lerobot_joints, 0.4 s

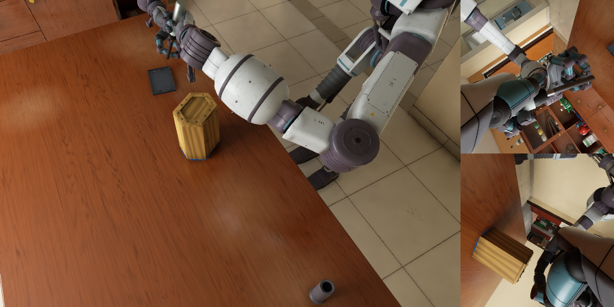R joints 90 63 -67 97 -28 62 5, 722 -186 242, 56 80 -19, -83 54 -15, 0, tips 24 51 133, 28 66 135, 9 55 79. L joints 101 31 -68 100 -52 34 37, 744 -182 390, 60 -80 -6, 80 59 13, 0, tips 85 -117 97, 32 -42 86, 7 -40 72. Torso joints 415. Base. Camera 962 710 1008, -26 -49 -83, -89 46 1
{"right_j1.pos": 89.5, "right_j2.pos": 63.1, "right_j3.pos": -67.0, "right_j4.pos": 97.2, "right_j5.pos": -28.1, "right_j6.pos": 61.6, "right_j7.pos": 5.2, "right_grip.pos": 0, "right_thumb_x.pos": 24.2, "right_thumb_y.pos": 50.7, "right_thumb_z.pos": 133.1, "right_index_x.pos": 28.3, "right_index_y.pos": 65.6, "right_index_z.pos": 134.6, "right_middle_x.pos": 9.0, "right_middle_y.pos": 55.5, "right_middle_z.pos": 78.6, "left_j1.pos": 100.9, "left_j2.pos": 31.4, "left_j3.pos": -67.8, "left_j4.pos": 100.3, "left_j5.pos": -52.3, "left_j6.pos": 33.9, "left_j7.pos": 37.0, "left_grip.pos": 0, "left_thumb_x.pos": 84.8, "left_thumb_y.pos": -117.3, "left_thumb_z.pos": 97.4, "left_index_x.pos": 31.5, "left_index_y.pos": -42.3, "left_index_z.pos": 85.7, "left_middle_x.pos": 7.2, "left_middle_y.pos": -40.1, "left_middle_z.pos": 72.0, "t1.pos": 414.7, "forward.pos": 0.0, "left.pos": 0.0, "turn_left.pos": 0.0}

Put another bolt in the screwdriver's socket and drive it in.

{"right_j1.pos": 92.7, "right_j2.pos": 59.9, "right_j3.pos": -68.4, "right_j4.pos": 94.9, "right_j5.pos": -33.1, "right_j6.pos": 66.2, "right_j7.pos": 5.9, "right_grip.pos": 0, "right_thumb_x.pos": 25.5, "right_thumb_y.pos": 54.7, "right_thumb_z.pos": 131.1, "right_index_x.pos": 28.5, "right_index_y.pos": 63.1, "right_index_z.pos": 133.2, "right_middle_x.pos": 9.0, "right_middle_y.pos": 55.3, "right_middle_z.pos": 79.1, "left_j1.pos": 101.3, "left_j2.pos": 31.5, "left_j3.pos": -68.0, "left_j4.pos": 100.4, "left_j5.pos": -52.3, "left_j6.pos": 34.0, "left_j7.pos": 37.6, "left_grip.pos": 0, "left_thumb_x.pos": 82.7, "left_thumb_y.pos": -118.0, "left_thumb_z.pos": 98.3, "left_index_x.pos": 31.9, "left_index_y.pos": -43.0, "left_index_z.pos": 79.5, "left_middle_x.pos": 7.3, "left_middle_y.pos": -45.2, "left_middle_z.pos": 69.7, "t1.pos": 414.8, "forward.pos": -0.1, "left.pos": 0.1, "turn_left.pos": 0.0}
